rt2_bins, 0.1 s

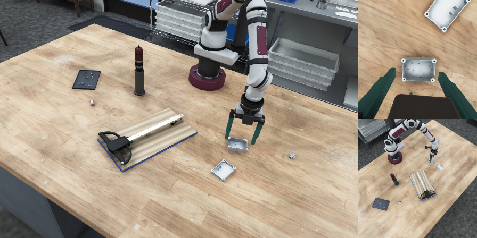R 327 280 805, 0 0 -100, 31 -95 0, 80. Camera 1030 378 1448, -68 -33 -66, -50 86 8

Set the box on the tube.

0 128 127 126 128 127 132 0
